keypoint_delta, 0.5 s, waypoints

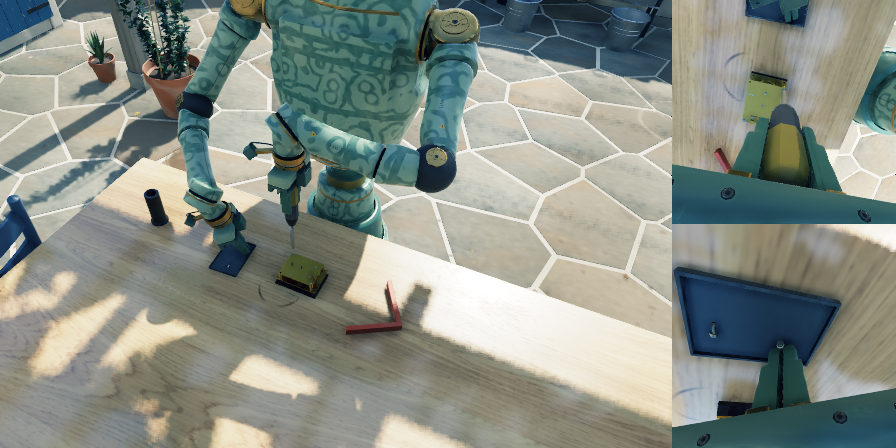R -211 965 825, 35 94 4, -11 0 99, 2. L -78 759 787, -1 100 1, 41 0 91, 31. Base. Camera 983, 2 72 69, 100 -3 0

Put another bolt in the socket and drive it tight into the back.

R500498501499500503500500494 L502499499483500474508500530 B500501500
